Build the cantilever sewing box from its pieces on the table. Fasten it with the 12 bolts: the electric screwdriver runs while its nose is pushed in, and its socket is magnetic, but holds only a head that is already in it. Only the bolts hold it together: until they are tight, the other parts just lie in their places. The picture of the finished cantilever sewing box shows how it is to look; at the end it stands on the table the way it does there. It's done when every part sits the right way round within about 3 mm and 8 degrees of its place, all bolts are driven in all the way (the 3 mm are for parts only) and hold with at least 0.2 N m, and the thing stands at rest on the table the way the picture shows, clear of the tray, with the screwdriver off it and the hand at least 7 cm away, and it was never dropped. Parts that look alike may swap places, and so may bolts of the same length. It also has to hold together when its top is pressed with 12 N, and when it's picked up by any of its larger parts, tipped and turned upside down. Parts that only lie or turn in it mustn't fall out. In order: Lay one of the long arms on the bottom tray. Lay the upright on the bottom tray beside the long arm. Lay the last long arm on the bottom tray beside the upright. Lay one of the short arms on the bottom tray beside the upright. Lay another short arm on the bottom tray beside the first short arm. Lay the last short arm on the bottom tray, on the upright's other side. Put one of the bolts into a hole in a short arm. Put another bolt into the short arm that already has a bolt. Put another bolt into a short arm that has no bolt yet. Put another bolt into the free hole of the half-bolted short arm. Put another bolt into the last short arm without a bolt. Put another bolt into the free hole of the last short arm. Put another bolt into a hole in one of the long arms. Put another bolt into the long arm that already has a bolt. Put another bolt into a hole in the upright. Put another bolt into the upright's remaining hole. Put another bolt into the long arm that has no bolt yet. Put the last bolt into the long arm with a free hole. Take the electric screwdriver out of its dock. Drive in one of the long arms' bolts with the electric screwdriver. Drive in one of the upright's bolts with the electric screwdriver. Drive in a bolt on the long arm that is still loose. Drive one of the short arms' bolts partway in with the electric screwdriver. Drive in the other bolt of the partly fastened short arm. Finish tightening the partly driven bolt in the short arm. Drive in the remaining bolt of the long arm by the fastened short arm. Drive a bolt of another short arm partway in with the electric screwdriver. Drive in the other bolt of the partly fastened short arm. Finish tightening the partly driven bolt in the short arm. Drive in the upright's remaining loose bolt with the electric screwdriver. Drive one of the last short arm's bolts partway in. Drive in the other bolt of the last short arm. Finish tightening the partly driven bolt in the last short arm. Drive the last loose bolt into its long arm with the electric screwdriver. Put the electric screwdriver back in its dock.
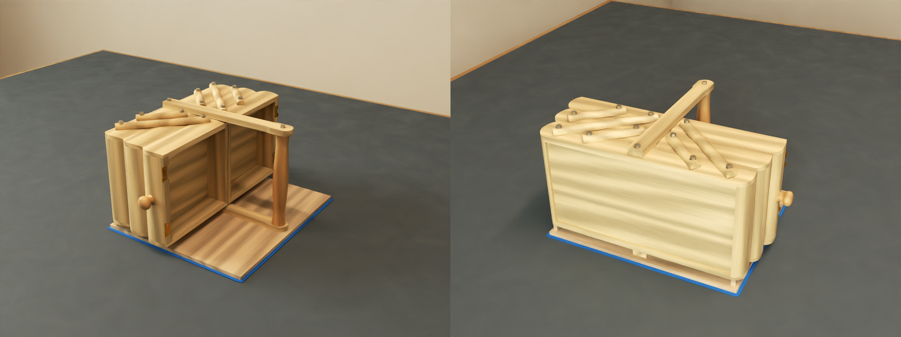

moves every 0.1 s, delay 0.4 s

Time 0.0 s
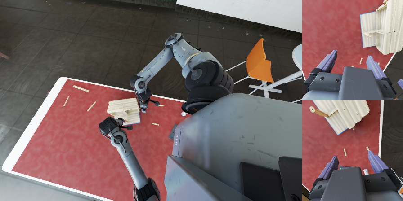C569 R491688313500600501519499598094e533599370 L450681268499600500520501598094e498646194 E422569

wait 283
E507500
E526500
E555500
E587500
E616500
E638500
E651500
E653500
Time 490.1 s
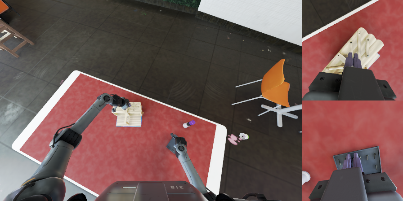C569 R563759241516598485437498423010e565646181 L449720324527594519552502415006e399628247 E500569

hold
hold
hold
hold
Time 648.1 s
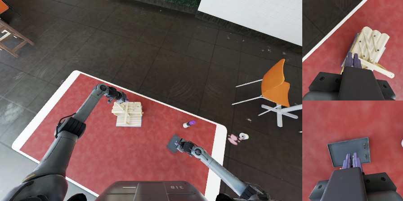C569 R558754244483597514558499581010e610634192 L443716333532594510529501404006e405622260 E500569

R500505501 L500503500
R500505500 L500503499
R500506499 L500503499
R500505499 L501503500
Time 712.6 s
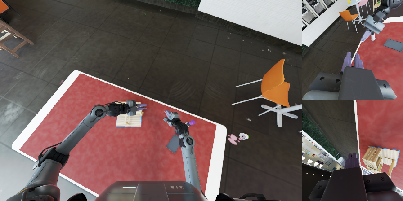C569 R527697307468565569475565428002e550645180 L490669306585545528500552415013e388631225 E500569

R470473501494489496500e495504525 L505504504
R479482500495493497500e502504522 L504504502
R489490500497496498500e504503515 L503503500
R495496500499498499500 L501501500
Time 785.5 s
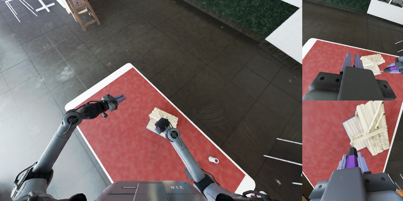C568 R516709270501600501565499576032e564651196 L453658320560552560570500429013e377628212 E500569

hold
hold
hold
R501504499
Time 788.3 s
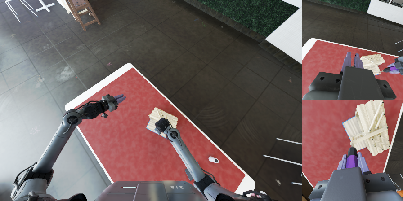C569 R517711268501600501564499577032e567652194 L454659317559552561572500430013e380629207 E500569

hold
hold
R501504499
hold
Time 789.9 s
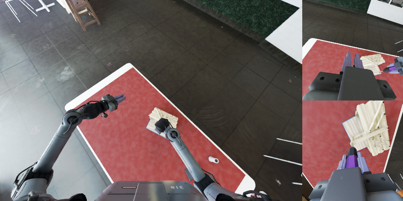C568 R516710270501600501565499576032e564651196 L453658320560552560570500429013e377628212 E500569

hold
hold
hold
hold
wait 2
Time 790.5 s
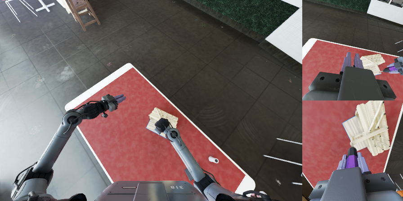C568 R516710270501600501565499576032e564651196 L453658320560552560570500429013e377628212 E500569

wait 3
R500503499
R500499499
R501494502
R505490508
R511485518
R519482530
R525485535
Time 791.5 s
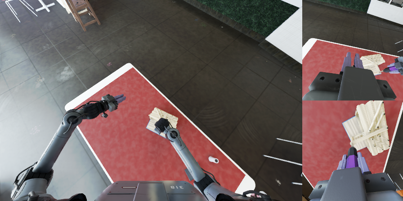C569 R517710268501600501564499577032e567652195 L454659317559552561572500430013e380629207 E500569

R526489535
R525492533
R519495525
R511496516
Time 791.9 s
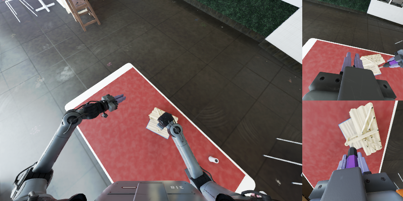C569 R523705277501600501564499577032e563652197 L454659317559552561572500430013e380629207 E500569

R505498508
hold
R500499500
hold
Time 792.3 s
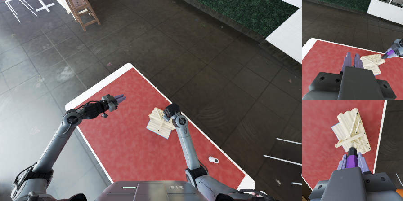C569 R532702289501600501564499577032e558653205 L454659317559552561572500430013e380629207 E500569

hold
hold
hold
hold
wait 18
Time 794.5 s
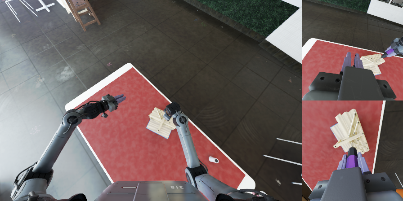C569 R533702291502600501564498577031e558653206 L454659317559552561572500430013e380629207 E500569

hold
R500499500500499501500
R500501500500495501500
R501502499500491500500
R501504499500486500500
R502505498500483500500
R501505498500482500500
R502504498500483500500
R502504498500485500500
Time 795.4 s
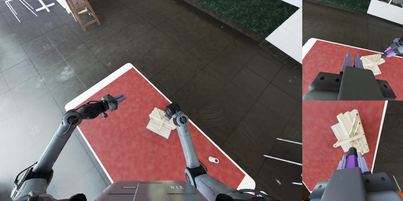C569 R533702290501600501558499581031e557653206 L454659317559552561572500430013e380629207 E500569

R501505498500487500500
R501505499500492500500
R501504499
hold
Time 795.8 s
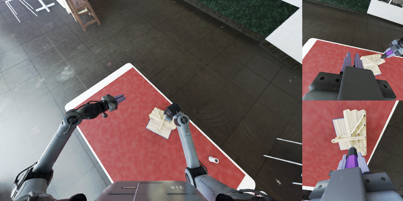C569 R534705290500600501535499594031e557653205 L454659317559552561572500430013e380629207 E500569

hold
hold
hold
hold
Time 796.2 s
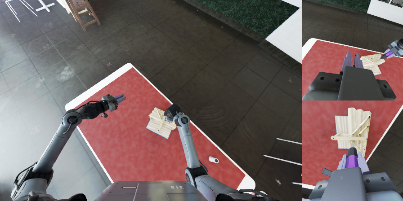C569 R535707289500600501523499597031e557653205 L454659317559552561572500430013e380629207 E500569

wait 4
R499500501
R499501501
R500501501
R500500501
R500500501
R500500501
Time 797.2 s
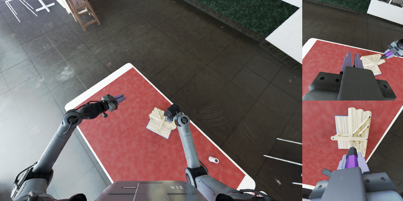C569 R534708289500600501523499597031e558653205 L454659317559552561572500430013e380629207 E500569

R500500501
R500501501
hold
R499500500
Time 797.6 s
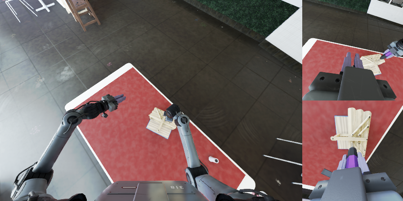C569 R534709290500600501523499597031e558653205 L454659317559552561572500430013e380629207 E500569

hold
hold
R500501501
hold
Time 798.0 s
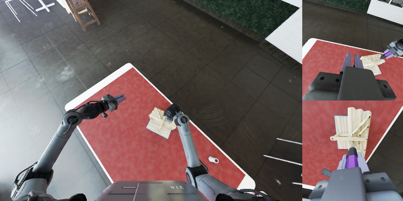C569 R535709290501600501523499597031e558653206 L454659317559552561572500430013e380629207 E500569

hold
hold
hold
hold
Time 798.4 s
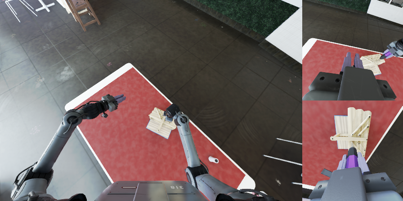C568 R533708292501600501525499597031e556652208 L453658320560552560570500429013e377628212 E500569

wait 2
R500501499
R500502499
R500503498
R500503498
R500503498
R501504499
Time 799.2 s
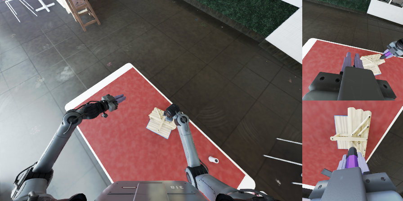C569 R534709290501600501523499597031e558653206 L454659317559552561572500430013e380629207 E500569

hold
R500503498
hold
R500504498
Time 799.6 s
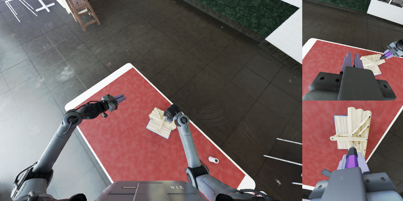C568 R534709292501600501525498597031e556652207 L453658320560552560570500429013e377628212 E500569

hold
hold
R500504498
hold
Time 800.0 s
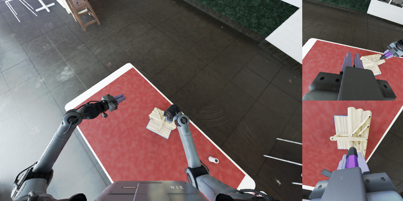C568 R534709292501600502525498597031e556652207 L453658320560552560570500429013e377628212 E500569

hold
hold
hold
R500504498
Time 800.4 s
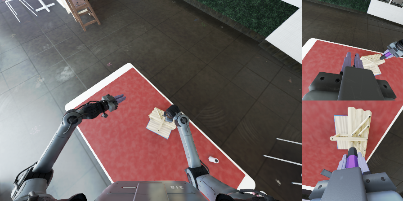C568 R534709292501600502525498597031e557652207 L453658320560552560570500429013e377628212 E500569

hold
hold
hold
hold
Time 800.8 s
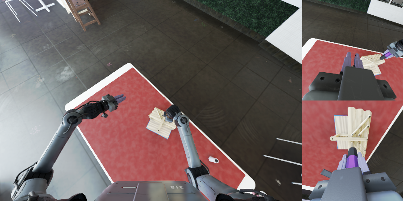C568 R534709292501600502525498597031e557652207 L453658320560552560570500429013e377628212 E500569

R500504498
hold
hold
hold
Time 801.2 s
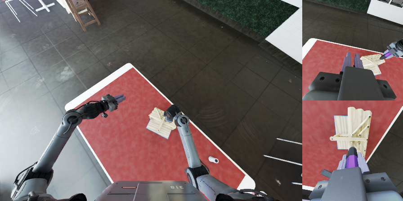C568 R534709292501600502525498597031e557652207 L453658320560552560570500429013e377628212 E500569

hold
hold
R500504498
hold
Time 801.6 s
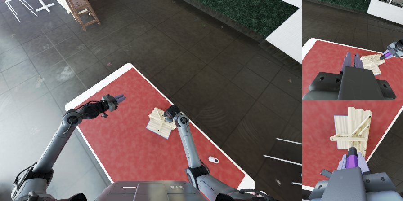C568 R534710292501600502525498597031e557652207 L453658320560552560570500429013e377628212 E500569

hold
hold
hold
hold
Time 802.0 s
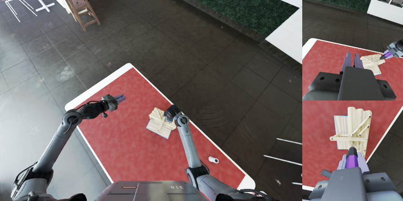C568 R534710292501600502525498597031e557652207 L453658320560552560570500429013e377628212 E500569

hold
R500504498
hold
hold
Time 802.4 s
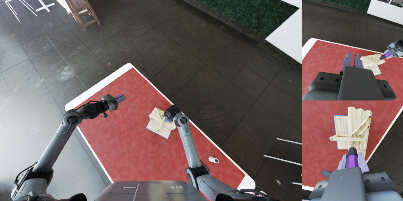C568 R534710292501600502525498597031e557652207 L453658320560552560570500429013e377628212 E500569

hold
hold
hold
hold
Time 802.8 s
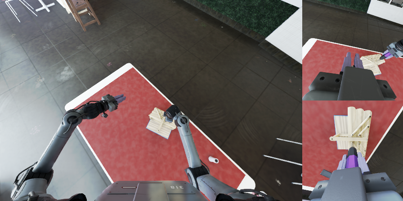C568 R534710292500600502525498597031e557652207 L453658320560552560570500429013e377628212 E500569

hold
hold
hold
hold
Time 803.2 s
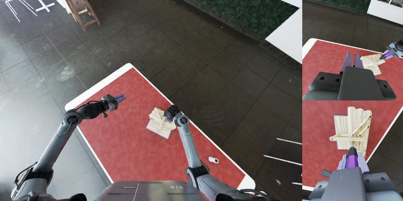C568 R534710292500600502525498597031e557652207 L453658320560552560570500429013e377628212 E500569

hold
R500504498
hold
hold
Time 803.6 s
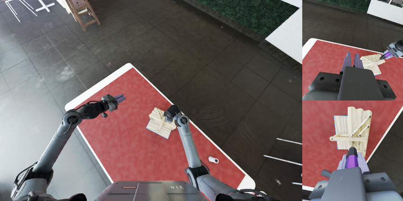C568 R534710292501600502525498597031e557652207 L453658320560552560570500429013e377628212 E500569

hold
hold
R500504498
hold
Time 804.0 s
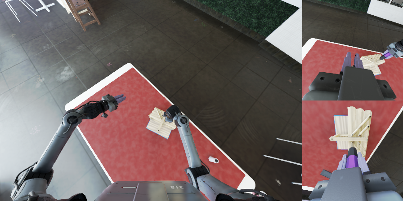C568 R534710292500600502525498597031e557652207 L453658320560552560570500429013e377628212 E500569

hold
R500505498
R500504498
hold
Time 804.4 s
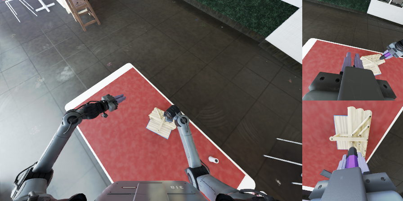C568 R534710292501600502525498597031e557652207 L453658320560552560570500429013e377628212 E500569

hold
hold
R500504498
hold
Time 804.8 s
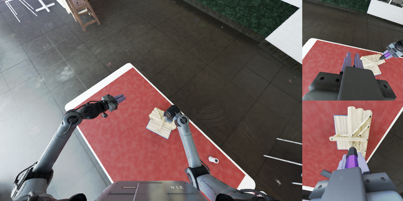C568 R534711292500600502525498597031e557652207 L453658320560552560570500429013e377628212 E500569

hold
hold
hold
hold
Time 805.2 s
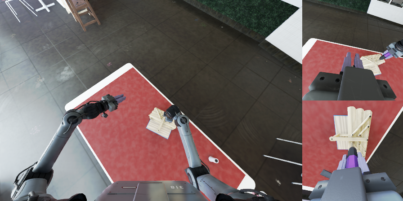C568 R534711292501600502525498597031e557652207 L453658320560552560570500429013e377628212 E500569

hold
hold
hold
hold
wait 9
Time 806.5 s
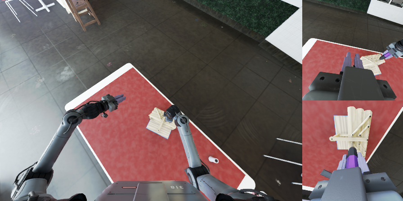C568 R534711292500600502525498597031e557652207 L453658320560552560570500429013e377628212 E500569

hold
hold
hold
hold
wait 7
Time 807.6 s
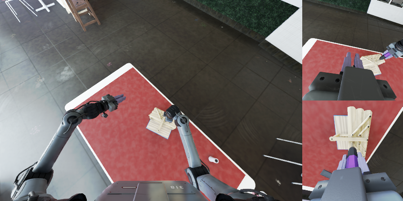C568 R534711292500600502525498597031e557652207 L453658320560552560570500429013e377628212 E500569

hold
hold
hold
hold
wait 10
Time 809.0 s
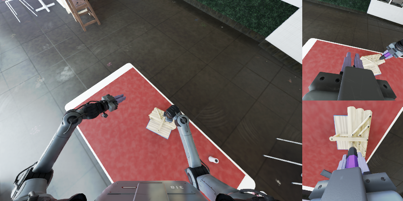C568 R534711292501600502525498597031e557652207 L453658320560552560570500429013e377628212 E500569

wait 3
R500502498
R500499499
R501494499500502501500
R502490499500506501500
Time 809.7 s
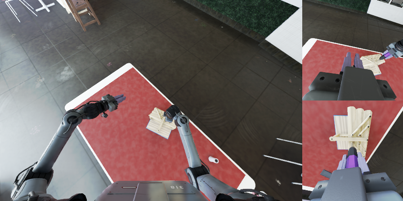C568 R534711292500600502525498597031e557652207 L453658320560552560570500429013e377628212 E500569

R504486499499514500500
R508485499500522500500
R511488496500529500500
R513490493500533500500
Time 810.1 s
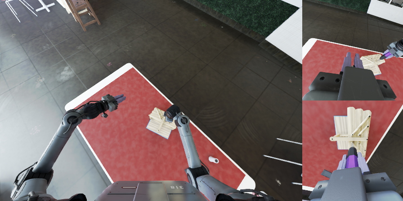C569 R535710289500600502525498597031e559653205 L454659317559552561572500430013e380629207 E500569

R513492494500533500500
R512493495500531500500
R510495496500525500500
R506497498500517500500
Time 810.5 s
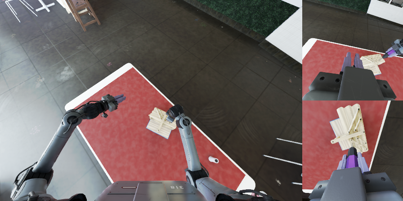C569 R538704288500600501559499581031e558653202 L454659317559552561572500430013e380629207 E500569

R503498500500509500500
hold
R500499500500501500500
R500499500
